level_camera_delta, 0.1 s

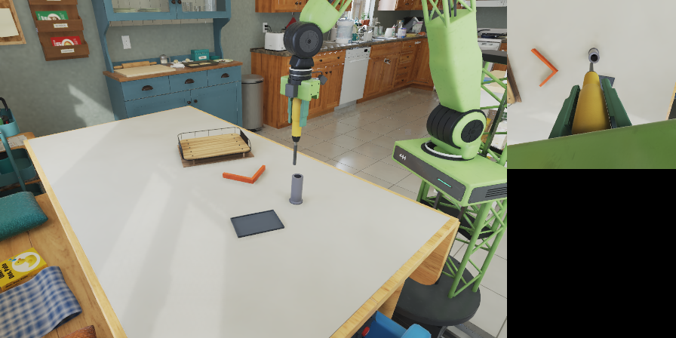R 133 319 902, 0 100 1, 67 1 -74, 34. Base. Camera 600, 0 47 89, 100 1 0

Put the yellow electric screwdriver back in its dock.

R512513499501502500466 B500500500
